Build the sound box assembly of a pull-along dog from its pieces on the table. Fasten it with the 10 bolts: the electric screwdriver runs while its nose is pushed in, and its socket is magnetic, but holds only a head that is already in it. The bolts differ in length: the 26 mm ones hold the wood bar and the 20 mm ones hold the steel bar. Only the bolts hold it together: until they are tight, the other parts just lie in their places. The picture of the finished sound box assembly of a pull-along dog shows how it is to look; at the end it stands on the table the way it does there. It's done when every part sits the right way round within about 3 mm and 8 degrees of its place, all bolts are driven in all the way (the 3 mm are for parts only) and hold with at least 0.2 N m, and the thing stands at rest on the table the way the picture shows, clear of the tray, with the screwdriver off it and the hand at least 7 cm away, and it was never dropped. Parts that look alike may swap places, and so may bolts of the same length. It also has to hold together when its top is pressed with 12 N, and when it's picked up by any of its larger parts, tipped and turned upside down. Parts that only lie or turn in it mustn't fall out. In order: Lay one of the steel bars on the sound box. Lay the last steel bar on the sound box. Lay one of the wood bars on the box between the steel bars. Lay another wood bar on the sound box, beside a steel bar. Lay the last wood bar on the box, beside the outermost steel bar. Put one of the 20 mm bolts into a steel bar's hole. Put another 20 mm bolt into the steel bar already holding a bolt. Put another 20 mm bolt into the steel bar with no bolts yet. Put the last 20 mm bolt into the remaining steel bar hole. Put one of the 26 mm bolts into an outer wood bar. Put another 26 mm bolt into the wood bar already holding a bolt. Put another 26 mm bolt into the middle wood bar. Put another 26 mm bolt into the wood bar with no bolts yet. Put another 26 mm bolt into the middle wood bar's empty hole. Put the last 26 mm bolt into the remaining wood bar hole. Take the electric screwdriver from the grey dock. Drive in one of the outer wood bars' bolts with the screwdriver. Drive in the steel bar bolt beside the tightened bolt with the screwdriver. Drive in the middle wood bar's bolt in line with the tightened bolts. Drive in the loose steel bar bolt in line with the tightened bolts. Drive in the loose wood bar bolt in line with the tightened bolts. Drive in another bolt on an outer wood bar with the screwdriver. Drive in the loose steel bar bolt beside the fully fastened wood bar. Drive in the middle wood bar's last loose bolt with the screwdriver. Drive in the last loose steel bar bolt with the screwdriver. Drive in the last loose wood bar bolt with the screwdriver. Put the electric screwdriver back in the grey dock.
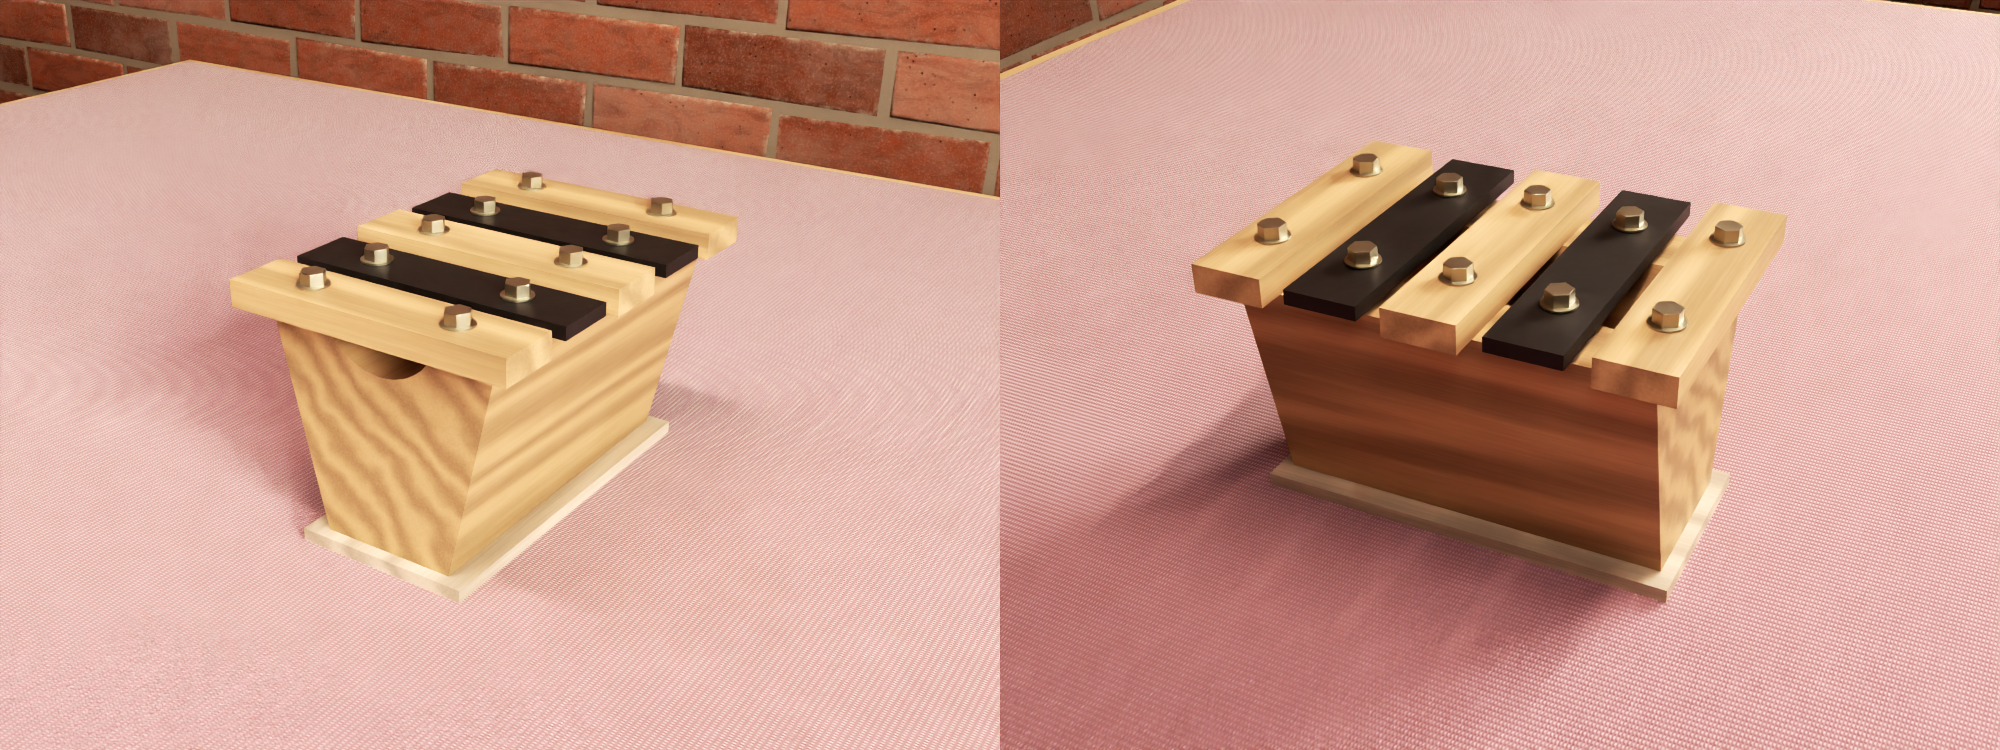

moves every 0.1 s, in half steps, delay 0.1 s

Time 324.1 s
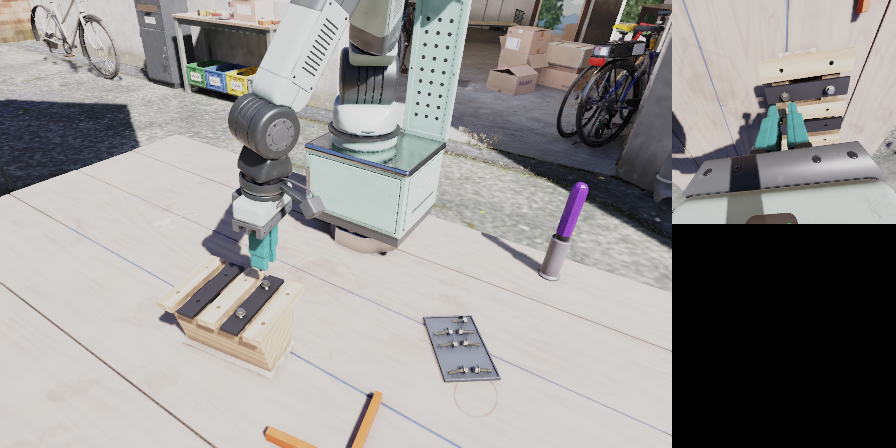C532 R475608393489599504462500407014e521487424

R441532524509508522500
R459532515507506516500
R480522505
R492514502
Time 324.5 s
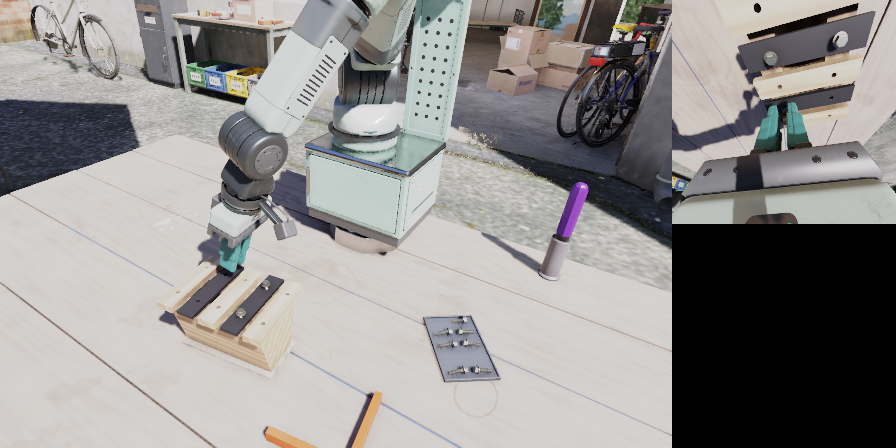C532 R462613399474596513456500410014e525496416

hold
hold
R500500500
hold
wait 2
